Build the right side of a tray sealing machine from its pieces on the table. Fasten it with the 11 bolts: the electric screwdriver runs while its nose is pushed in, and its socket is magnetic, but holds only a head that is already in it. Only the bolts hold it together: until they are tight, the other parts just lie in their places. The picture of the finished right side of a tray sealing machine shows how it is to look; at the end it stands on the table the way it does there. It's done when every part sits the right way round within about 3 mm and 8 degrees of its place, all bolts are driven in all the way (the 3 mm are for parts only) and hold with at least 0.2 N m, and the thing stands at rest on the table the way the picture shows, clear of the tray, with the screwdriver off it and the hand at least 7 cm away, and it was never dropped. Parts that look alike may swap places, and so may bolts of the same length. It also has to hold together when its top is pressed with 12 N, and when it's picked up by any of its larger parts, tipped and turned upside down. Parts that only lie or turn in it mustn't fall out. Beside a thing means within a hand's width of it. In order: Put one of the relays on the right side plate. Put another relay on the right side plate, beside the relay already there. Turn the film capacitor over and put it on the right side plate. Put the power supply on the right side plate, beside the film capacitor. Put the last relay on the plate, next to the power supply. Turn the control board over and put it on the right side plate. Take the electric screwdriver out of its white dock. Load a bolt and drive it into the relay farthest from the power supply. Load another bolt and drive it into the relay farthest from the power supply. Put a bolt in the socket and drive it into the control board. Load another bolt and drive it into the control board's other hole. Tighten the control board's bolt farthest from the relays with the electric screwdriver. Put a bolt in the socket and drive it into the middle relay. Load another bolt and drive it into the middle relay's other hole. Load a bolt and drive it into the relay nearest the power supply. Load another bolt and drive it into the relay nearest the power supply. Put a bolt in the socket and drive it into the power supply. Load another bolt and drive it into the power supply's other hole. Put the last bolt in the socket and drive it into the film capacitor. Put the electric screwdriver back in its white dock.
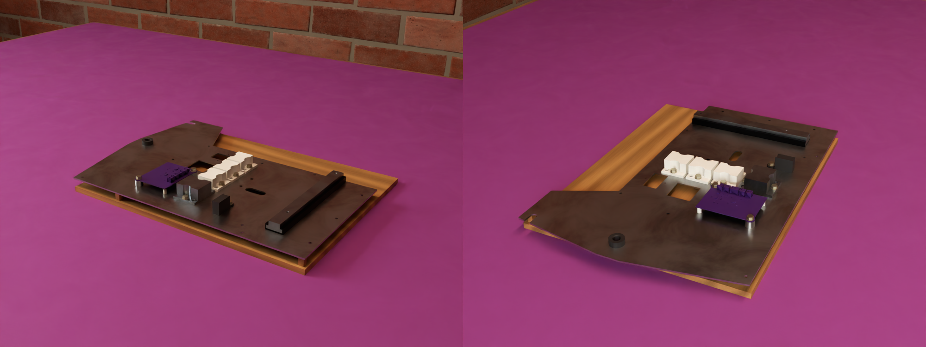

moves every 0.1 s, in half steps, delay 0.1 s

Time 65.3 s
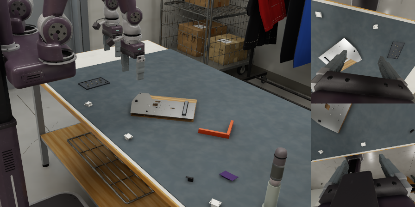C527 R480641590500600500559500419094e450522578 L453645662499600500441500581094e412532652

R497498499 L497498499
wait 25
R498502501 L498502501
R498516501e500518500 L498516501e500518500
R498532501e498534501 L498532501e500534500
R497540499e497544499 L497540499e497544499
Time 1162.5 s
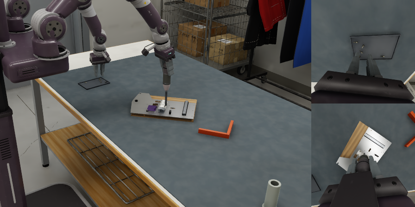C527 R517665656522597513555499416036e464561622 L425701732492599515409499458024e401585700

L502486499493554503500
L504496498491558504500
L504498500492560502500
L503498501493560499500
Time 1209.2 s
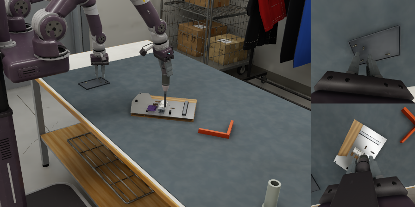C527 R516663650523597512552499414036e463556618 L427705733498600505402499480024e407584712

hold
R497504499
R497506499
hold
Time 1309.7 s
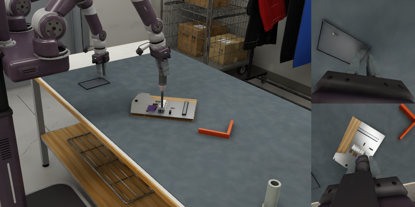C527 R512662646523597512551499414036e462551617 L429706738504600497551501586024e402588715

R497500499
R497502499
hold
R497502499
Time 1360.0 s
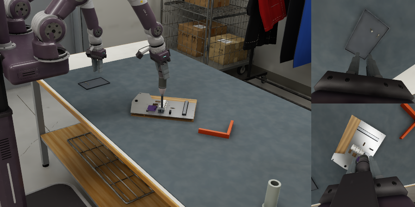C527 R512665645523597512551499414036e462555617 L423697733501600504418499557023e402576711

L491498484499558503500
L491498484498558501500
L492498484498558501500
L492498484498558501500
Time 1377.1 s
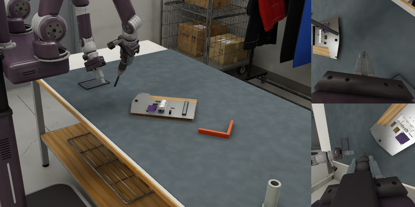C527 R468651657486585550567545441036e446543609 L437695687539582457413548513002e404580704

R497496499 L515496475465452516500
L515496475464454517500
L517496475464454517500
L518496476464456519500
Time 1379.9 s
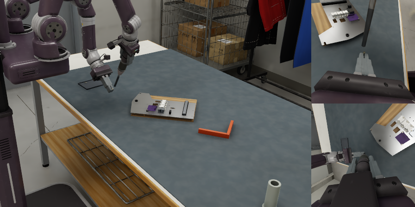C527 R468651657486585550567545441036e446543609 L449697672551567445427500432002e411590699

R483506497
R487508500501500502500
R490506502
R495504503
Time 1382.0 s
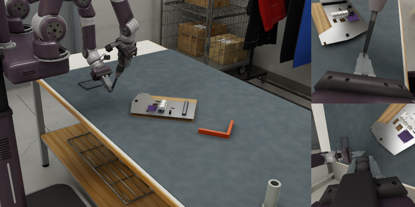C527 R466654658486585550567546441036e446544610 L449697672551567445427500432002e411590699

R496500500
hold
hold
hold
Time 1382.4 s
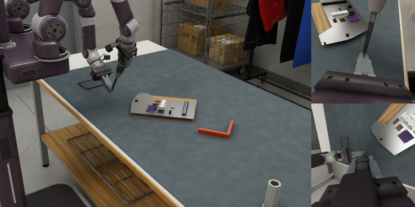C527 R466655658486585550567546441036e446545610 L449697672551567445427500432002e411590699

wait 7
R498500501
R496502502
R496502500 L499496498
R496504500
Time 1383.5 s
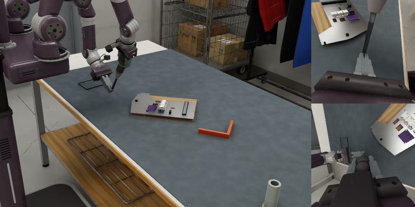C527 R466655658486585550567545441036e446545610 L449698672550567446427499432002e412590699

R495506503
R495506503
hold
hold
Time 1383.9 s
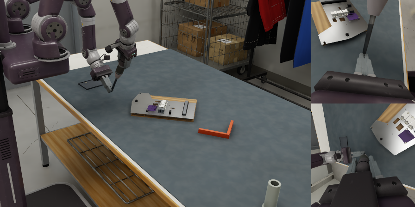C527 R465656658486586550567545441036e447546611 L449698672550567446427499432001e412590699

hold
hold
R500496500
R501494497
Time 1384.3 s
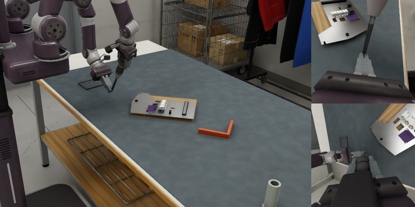C527 R465656658486586550567545441036e447546611 L449698672550567446427499432002e412590699

R499496498
R498496501502500499500
R498496501
hold
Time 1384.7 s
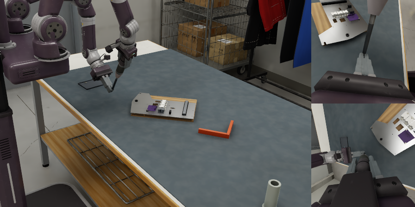C527 R466656658486585550567546442036e447545610 L449697672551567446427500432002e412590699

hold
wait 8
L499500498499500498514
L499500498499500498508
L497498499
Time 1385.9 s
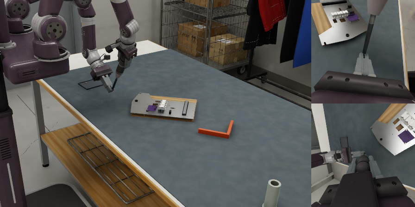C527 R466656658486585550567546442036e446546610 L449697671551566445427500432016e412591699

hold
hold
hold
R498492496
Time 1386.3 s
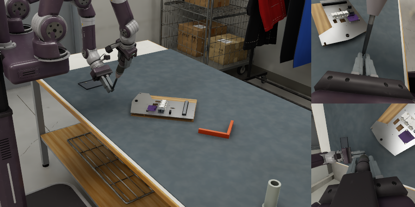C527 R466656658486585550567546442036e446546610 L449697671551566445427500432009e411591699

R504482494
R505476491
R503478492
R502484495
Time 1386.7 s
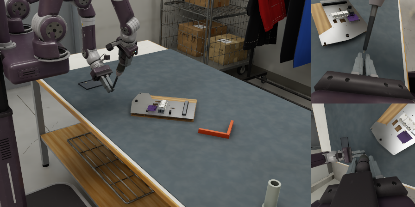C527 R467652657486585550567546442036e446543609 L449697671551566445427500432009e411591699

R501490497
hold
hold
hold
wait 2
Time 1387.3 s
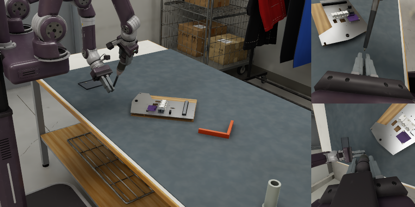C527 R467651656486585550567546442036e446542608 L449697671551566445427500432009e411591699

hold
hold
hold
hold
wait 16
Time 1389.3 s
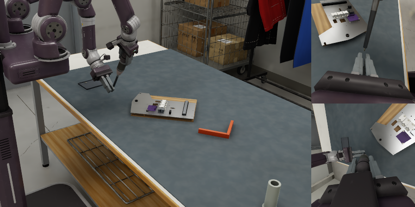C527 R467651656486585550567546442036e446542608 L449697671551566445427500432009e411591699

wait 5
L498498501500500500506
hold
L497498499500500500504
L492492506
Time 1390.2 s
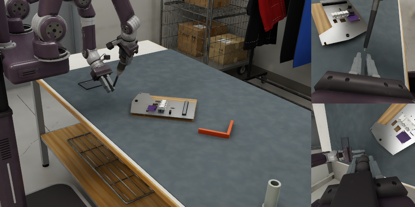C527 R467651656486585550567546442036e446542608 L449697672551566445427500432020e411591699

R499496498 L482484519500500500504
R508492494 L476482529509508496500
R520484486 L471486533520520491500
R536484479497504497500 L473492532529530487500
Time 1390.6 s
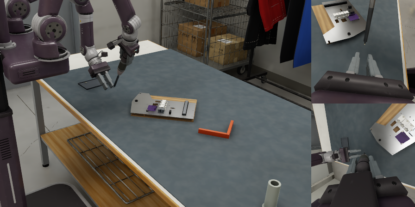C527 R469651656486585550567546442036e446542608 L445695676550568446424505435024e409588702

R552488474491506495500 L478498530536538481500
R562494472486512493500 L478502530538542482500
R568502471480518489500 L477502531539544484500
R571506472476518487500 L477502531539544484500e494482507
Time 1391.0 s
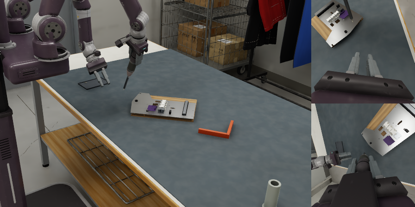C527 R481649650492590543565538434036e449541606 L440695683545575452412529463024e405583705

R570504470477520484500e518502511 L477502531537546485500
R570504470477520484500 L477504531535548486500
R569506468477520484500 L476504529536548488500
R570506470480520481500 L478498530534548489500
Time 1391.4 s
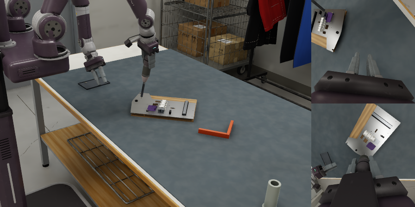C527 R497651643508596526557517420036e454541608 L435695690539583459411545506024e403580706

R566510472483520482500 L478500530533550489500
R553518480485516487500 L477502531532550492500
R532528488491510491500 L477500531532550492500
R515530495 L476500529530552493500
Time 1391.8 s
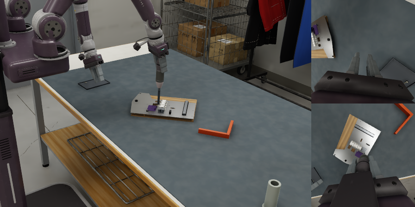C527 R510655638521597512547501412036e459545611 L431696697531589467425544549024e401577706

R503522497499502498500 L476500529529554496500
R497510499 L476500529527554496500
L475500531527554496500
L475500531525554497500
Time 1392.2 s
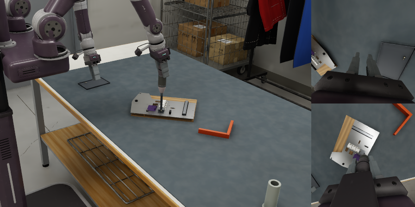C527 R512660638523597511546500411036e461549612 L426696704523594475454533583024e398575706

R497496499 L477500531524554500500
L478500528522554501500
L478498528522556501500
L476498529521556503500
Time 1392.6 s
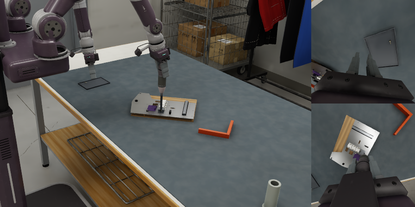C527 R512660638523597511546500411036e461549612 L421697711516597484494518598024e397574706

L474500530520556506500
L476504529519554507500
L476508529516552506500
L477520532513542505500
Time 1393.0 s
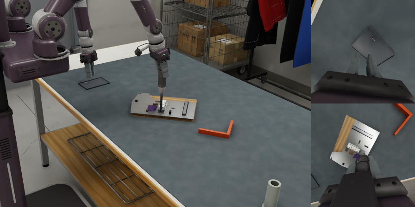C527 R512660638523597511546500411036e461549612 L416698718507600494540503592024e398574708

L476538533509526505500e505534531
L478540523503512503500
L484530514503504501500
L491516504
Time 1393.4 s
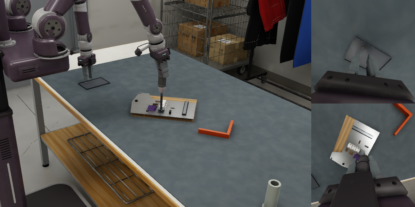C527 R512660638523597511546500411036e462549612 L412706724504600496552501586024e397581713

hold
hold
hold
hold
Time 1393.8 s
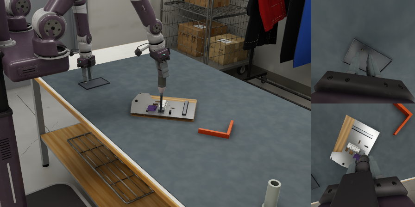C527 R512660638523597511546500411036e461549612 L411706724504600497551501586024e397581713

hold
R497496499
L497498499
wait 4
R497498499
R497500497
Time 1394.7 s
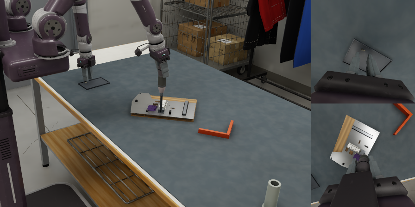C527 R511660638523597511546500411036e461549612 L411706724504600497551501586024e397581713

R497502497
R497502499
hold
R497500499
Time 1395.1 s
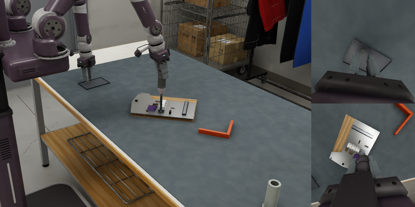C527 R511662638523597511546500411036e462549612 L411706724504600497551501586024e397581713

hold
R499498498
hold
hold
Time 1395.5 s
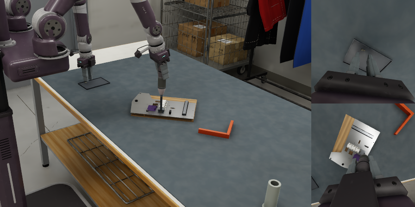C527 R511662638523597511546500411036e462550613 L411706724504600497551501586024e397581713

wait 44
R497496499
R497500499
R497506499
R497508499
R497508499
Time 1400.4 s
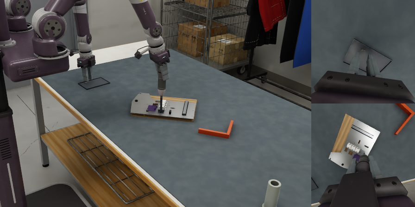C527 R511663638523597511546500411036e463551613 L411706724504600497551501586024e397581713

R497508499
R498506501
hold
R500506500
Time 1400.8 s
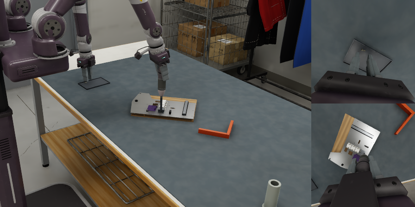C527 R511664638523597511546499411036e463552613 L411706724504600497551501586024e397581713

R499506498
hold
R497506497
R497506497
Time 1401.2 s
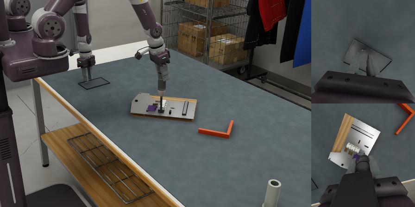C527 R512664638522597511546500411036e463552613 L411706724504600497551500586024e397581713

R497506497
R497506497
R495506498
hold
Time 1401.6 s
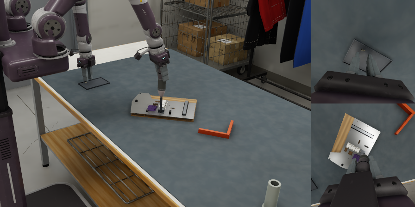C527 R511664638523597511546500411036e463552613 L411706724504600497551501586024e397581713

hold
R497506499
R497508499
hold
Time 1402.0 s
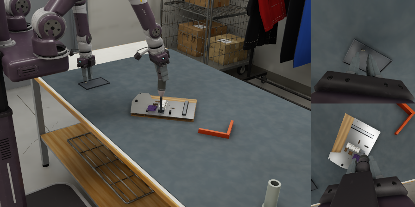C527 R511665638523597511546499411036e463552613 L411706724504600497551500586024e397581713

R499506498500500500500
hold
hold
hold
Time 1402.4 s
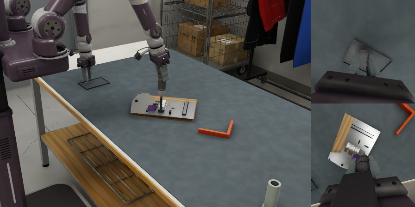C527 R511665638523597511546499411036e463552613 L411706724504600497551501586024e397581713

hold
L499500498500500500497
R497506499 L497502499500496500508
L496506500500492500500
